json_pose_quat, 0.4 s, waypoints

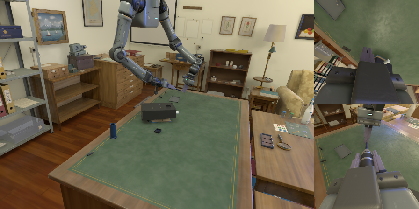R 252 74 235, 52 77 -38, 85 -50 16, 37. L 337 198 177, -28 -17 -94, 79 -60 -13, 2. Base. Camera 742 -1447 750, -34 85 -40, 92 39 5
{"right": {"position": [0.252, 0.074, 0.235], "rotation": [0.218, -0.697, -0.452, -0.512], "gripper": 0.037}, "left": {"position": [0.337, 0.198, 0.177], "rotation": [0.012, 0.880, 0.445, -0.166], "gripper": 0.002}, "base": [0.000, 0.000, 0.000]}

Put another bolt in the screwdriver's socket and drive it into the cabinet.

{"right": {"position": [0.252, 0.074, 0.236], "rotation": [0.219, -0.696, -0.452, -0.513], "gripper": 0.027}, "left": {"position": [0.332, 0.190, 0.181], "rotation": [0.013, 0.880, 0.446, -0.166], "gripper": 0.000}}
